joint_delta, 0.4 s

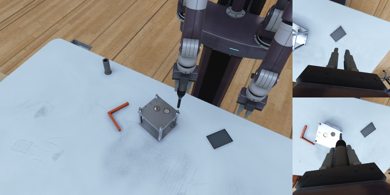R joints -20 21 28 98 0 32 0, 425 -54 1095, 2 2 -100, -34 94 1, 38. L joints 4 11 46 100 0 23 0, 383 211 1050, 0 0 -100, -7 100 0, 22. Torso joints 872. Base. Camera 1017 108 1863, -50 -29 -81, -49 87 0

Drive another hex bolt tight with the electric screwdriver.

R498501491491500518502462 L500500500500500500500500 B500500500
